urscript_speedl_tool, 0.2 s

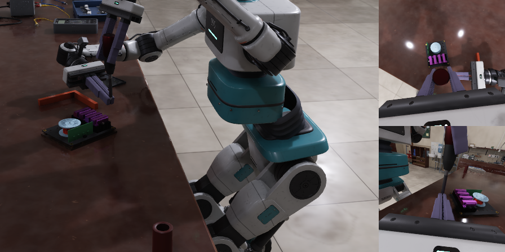R -211 702 1687, 59 26 -76, -79 0 -61, 2. L -213 565 1667, -28 91 -29, -72 0 69, 37. Base. Camera 758, 2 42 91, 100 -4 0

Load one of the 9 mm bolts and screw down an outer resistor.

speedl(in_tool([0.000, 0.000, 0.000, 0.00, 0.00, 0.00]), a=5) # right
rq_move(255) # right
speedl(in_tool([-0.002, -0.012, -0.002, 0.32, 0.03, -0.65]), a=5) # left
rq_move(204) # left
set_base([0.000, 0.000, 0.00])
